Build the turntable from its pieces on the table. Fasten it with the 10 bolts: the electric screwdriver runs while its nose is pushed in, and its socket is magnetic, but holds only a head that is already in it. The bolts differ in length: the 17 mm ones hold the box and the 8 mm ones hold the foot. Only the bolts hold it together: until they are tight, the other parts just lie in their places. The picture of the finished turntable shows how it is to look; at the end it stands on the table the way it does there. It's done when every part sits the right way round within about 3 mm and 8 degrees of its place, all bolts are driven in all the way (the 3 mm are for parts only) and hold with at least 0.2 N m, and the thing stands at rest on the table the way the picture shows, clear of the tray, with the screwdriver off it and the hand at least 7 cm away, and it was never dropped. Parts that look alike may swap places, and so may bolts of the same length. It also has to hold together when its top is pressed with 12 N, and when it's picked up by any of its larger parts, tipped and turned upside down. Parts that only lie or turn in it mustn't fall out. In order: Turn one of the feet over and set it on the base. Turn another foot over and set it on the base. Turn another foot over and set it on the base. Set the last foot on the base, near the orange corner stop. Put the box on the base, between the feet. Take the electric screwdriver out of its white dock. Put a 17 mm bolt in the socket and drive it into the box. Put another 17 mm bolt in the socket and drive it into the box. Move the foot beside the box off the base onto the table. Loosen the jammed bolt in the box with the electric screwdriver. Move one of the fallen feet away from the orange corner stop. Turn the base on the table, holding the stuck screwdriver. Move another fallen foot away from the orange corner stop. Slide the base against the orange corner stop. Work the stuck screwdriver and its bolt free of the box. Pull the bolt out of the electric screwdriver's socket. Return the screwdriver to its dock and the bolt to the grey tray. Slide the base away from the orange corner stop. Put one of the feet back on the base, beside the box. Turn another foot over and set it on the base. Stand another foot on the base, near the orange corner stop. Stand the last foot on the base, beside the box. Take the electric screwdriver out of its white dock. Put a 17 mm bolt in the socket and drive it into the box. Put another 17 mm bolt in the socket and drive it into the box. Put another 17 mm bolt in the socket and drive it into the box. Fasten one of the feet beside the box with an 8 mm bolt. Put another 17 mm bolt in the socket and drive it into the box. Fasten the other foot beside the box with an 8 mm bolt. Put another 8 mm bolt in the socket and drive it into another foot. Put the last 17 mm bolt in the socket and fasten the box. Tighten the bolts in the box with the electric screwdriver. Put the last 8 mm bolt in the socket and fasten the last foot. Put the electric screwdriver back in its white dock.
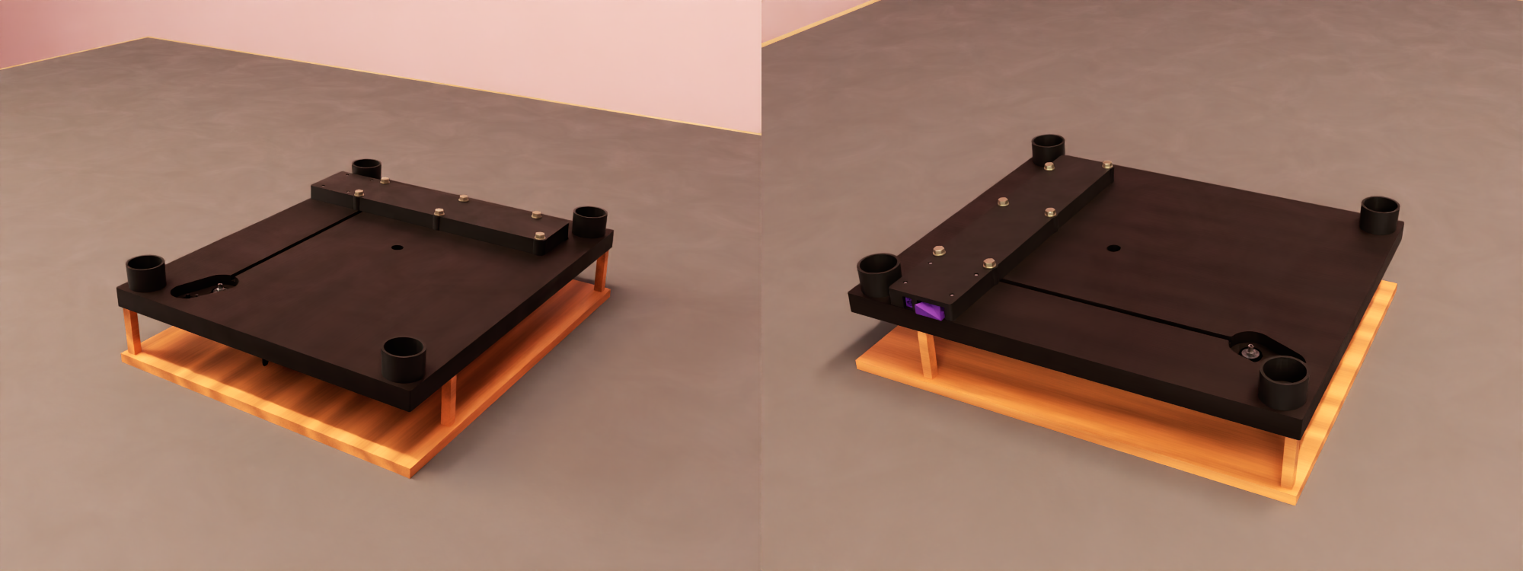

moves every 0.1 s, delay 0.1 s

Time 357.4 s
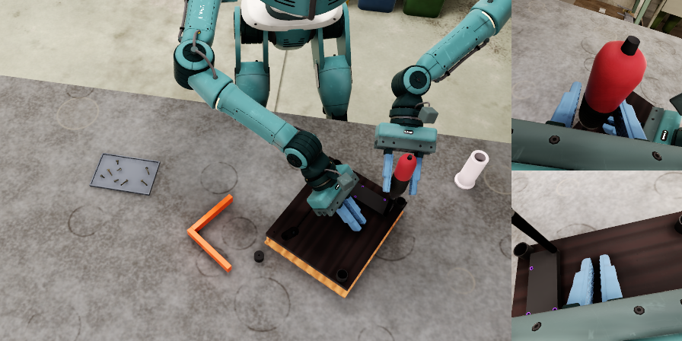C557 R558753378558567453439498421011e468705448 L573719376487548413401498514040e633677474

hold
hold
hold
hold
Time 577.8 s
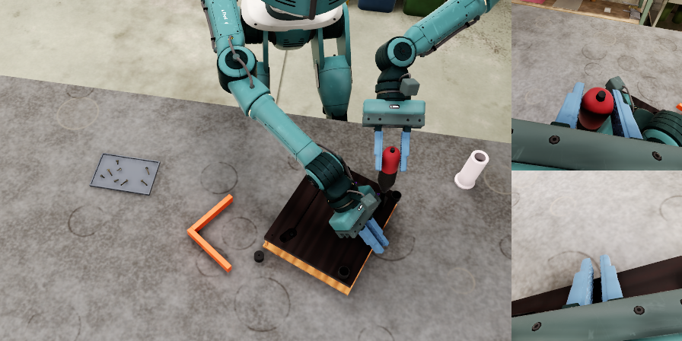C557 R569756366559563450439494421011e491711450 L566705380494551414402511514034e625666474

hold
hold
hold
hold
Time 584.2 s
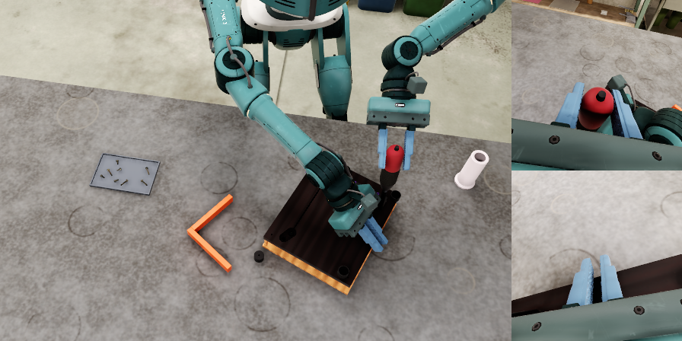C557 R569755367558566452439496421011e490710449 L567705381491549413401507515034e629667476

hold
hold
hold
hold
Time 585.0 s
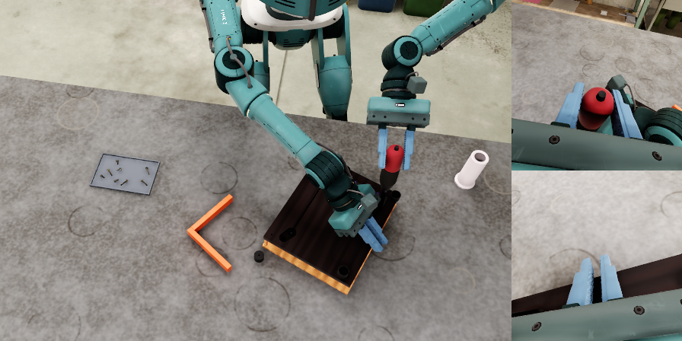C557 R569755367558566452439496421011e490710449 L567705381490549413401507515034e629667476

L499499500
hold
hold
hold
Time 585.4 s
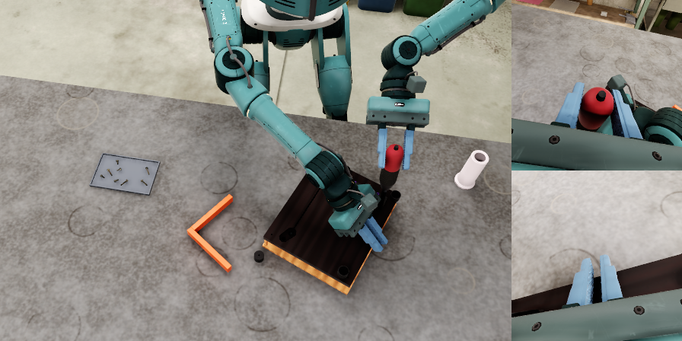C557 R569755367558566452439496421011e490710449 L567705381491548413401507514034e629667476

hold
hold
hold
hold
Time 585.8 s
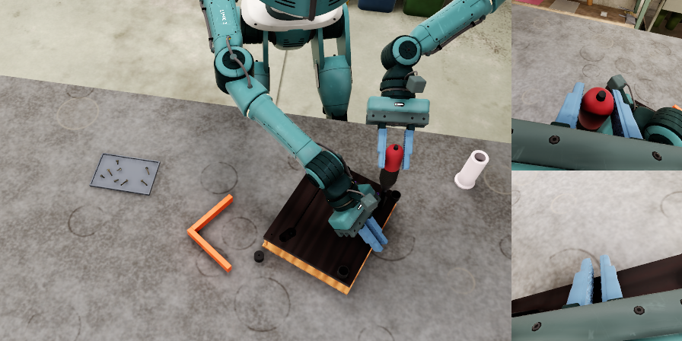C557 R569755367558566452439496421011e490710449 L567705381491548413401507514034e629667476

hold
hold
hold
hold
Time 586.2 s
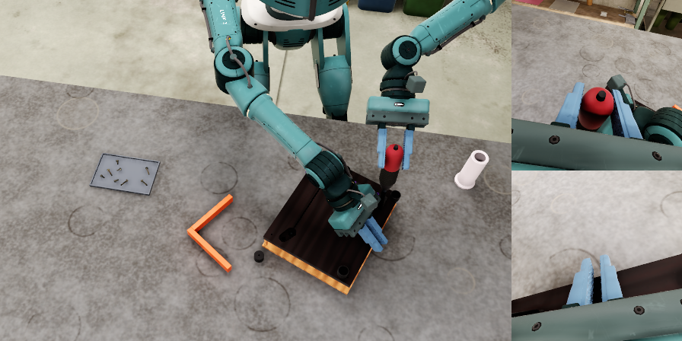C557 R569755367558566452439496421011e490710449 L567705381491548413401507515034e629667476

L499499500498500498500
hold
hold
hold
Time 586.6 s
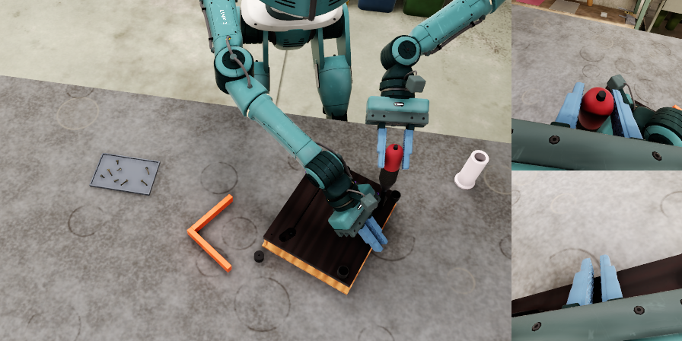C557 R569755367558566452439496421011e490710449 L567705382491548413401507514034e629667476

hold
L500499499
hold
hold
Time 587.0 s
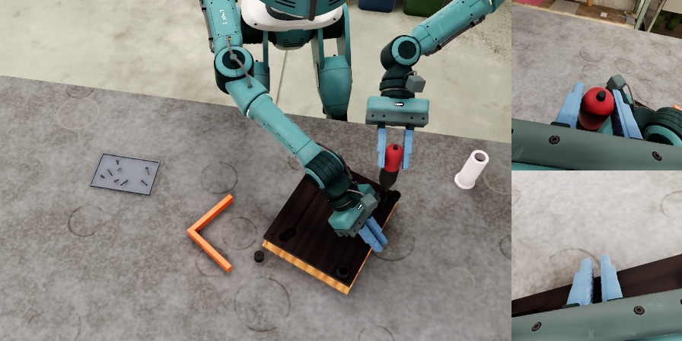C557 R569755367558566452439496421011e490710449 L567705382491548413401507515034e629667476

hold
hold
hold
hold
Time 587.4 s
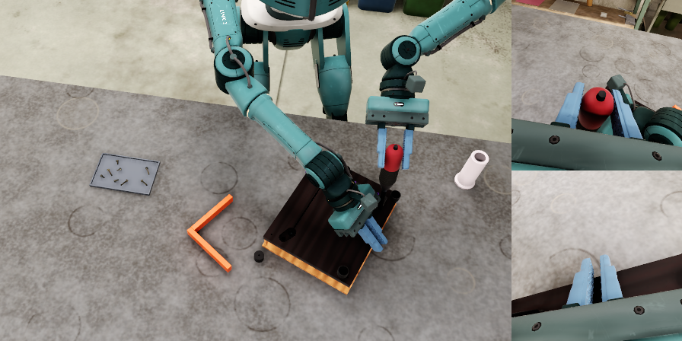C557 R569755367558566452439496421011e490710449 L567705382491548413401507514034e629667476

hold
hold
hold
hold
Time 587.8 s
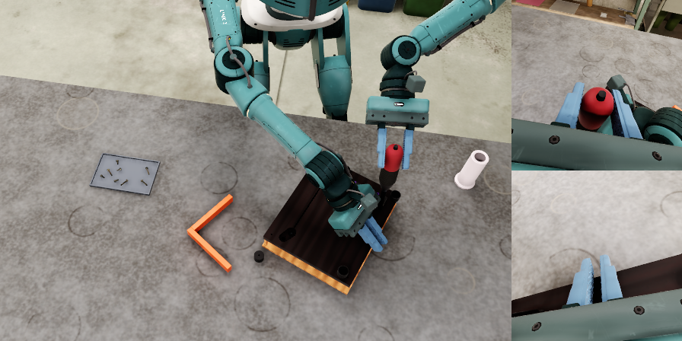C557 R569755367558566452439496421011e490710449 L567705382491548413401507515034e629667476

hold
hold
hold
hold
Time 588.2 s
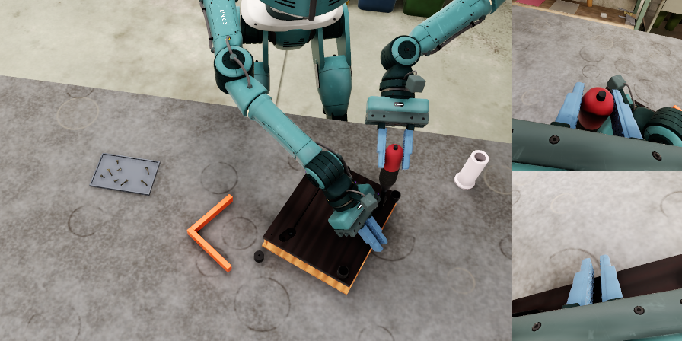C557 R569755367558566452439496421011e490710449 L567705382491548413401507514034e629667476

hold
hold
hold
hold
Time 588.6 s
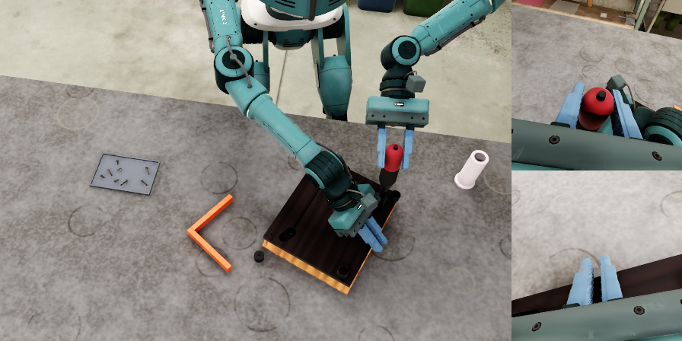C557 R569755367558566452439496421011e490710449 L567705382491548413401507515034e629667476

hold
hold
hold
hold
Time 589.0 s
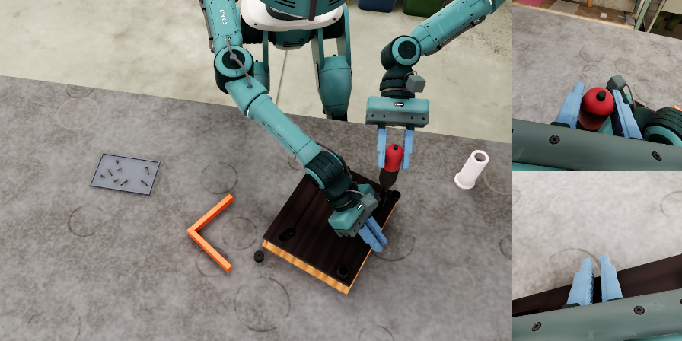C557 R569755367558566452439496421011e490710449 L567705382491548413401507514034e629667476

hold
hold
hold
hold
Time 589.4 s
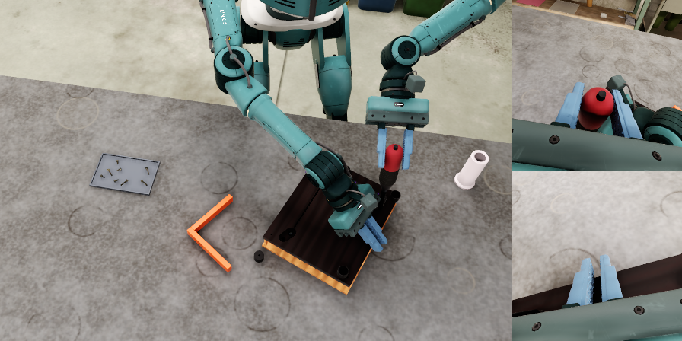C557 R569755367558566452439496421011e490710449 L567705382491548413401507514034e629667476

hold
hold
hold
hold
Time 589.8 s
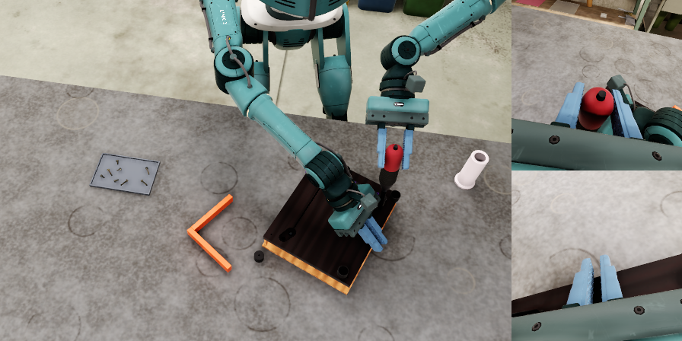C557 R569755367558566452439496421011e490710449 L567705382491548413401507515034e629667476

hold
hold
hold
hold
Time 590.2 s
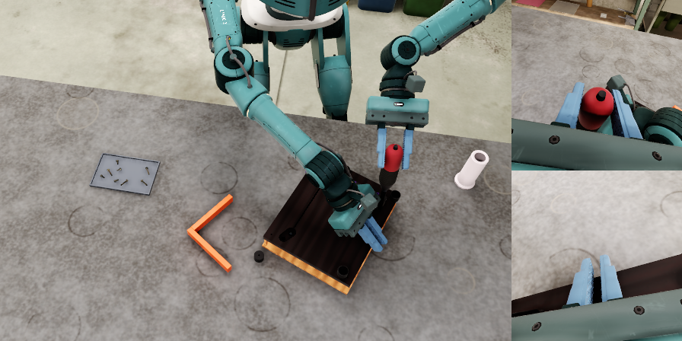C557 R569755367558566452439496421011e490710449 L567705382491548413401507514034e629667476

hold
hold
hold
hold
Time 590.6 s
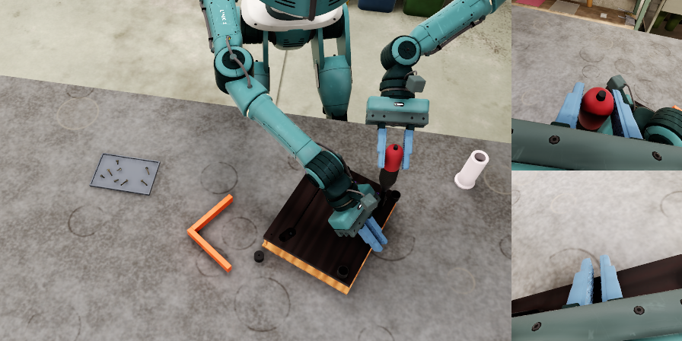C557 R569755367558566452439496421011e490710449 L567705381491548413401507514034e629667476

hold
hold
hold
R494507500
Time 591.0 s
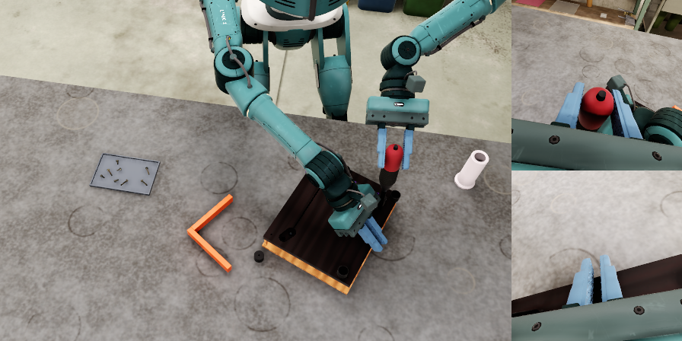C557 R569755367558566452439496421011e490710449 L567705381491547413401507514034e629667476

R493502499501501501500
R492496497501500501540
R490490496500500500540
R490486498499500500540
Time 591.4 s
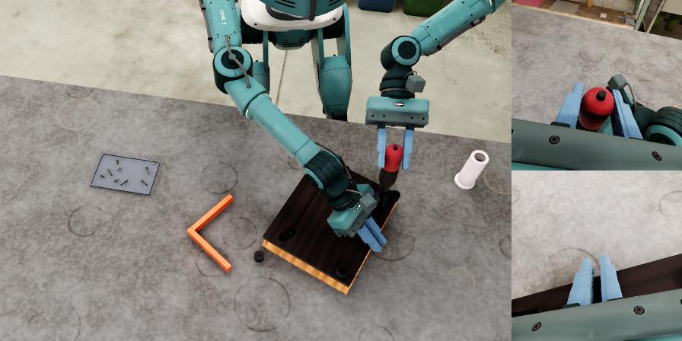C557 R567754366558566453439496421016e488709449 L567705381490547412401507514034e629667476

R485487506499500500534
R477489513
R473490518
R477491521
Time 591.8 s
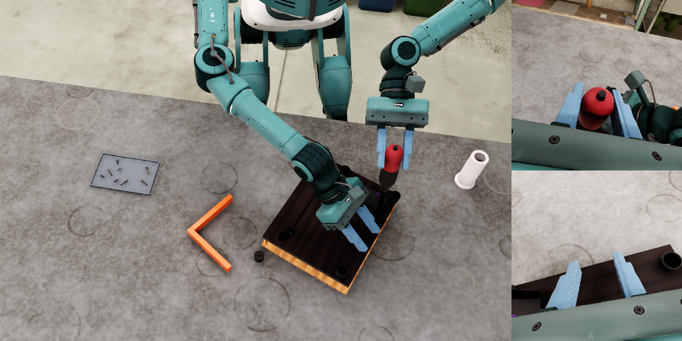C557 R559749370558565451439495421052e472705448 L567705381491547412401507514034e629667476

R487494527500498499500e466488503
R498495532500497498500 L500499500500500498500
R505496533500497497500
R508497532499497497500
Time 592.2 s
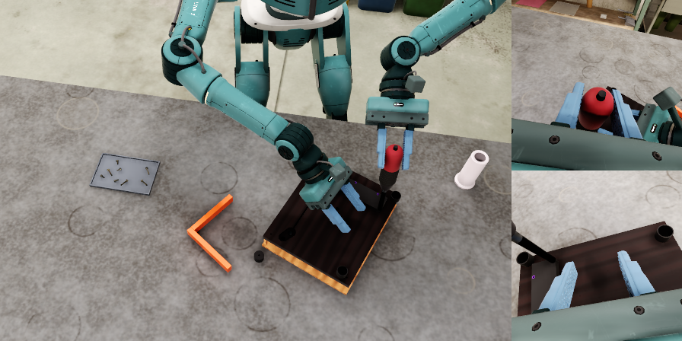C557 R555746382560564453441496419054e459700449 L567705381491547412401507515034e629667476

R510497531499496497500 L500499501
R512498531499496498500
R513502524500497498500e500499500
R514506513
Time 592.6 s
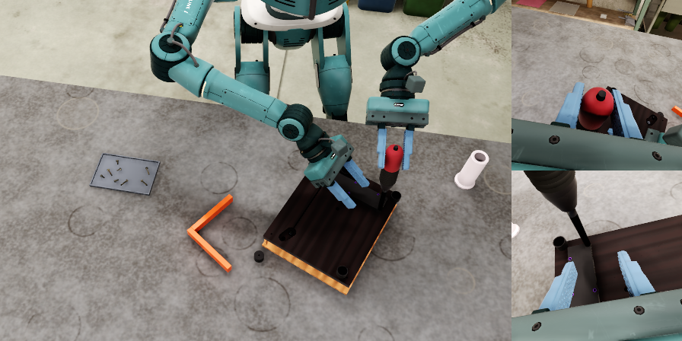C557 R559745395565561455445497417054e456700450 L567705381491547412401507515034e629666476

R514508503500499499500
R512509497
R507505496
L499499501500500498500
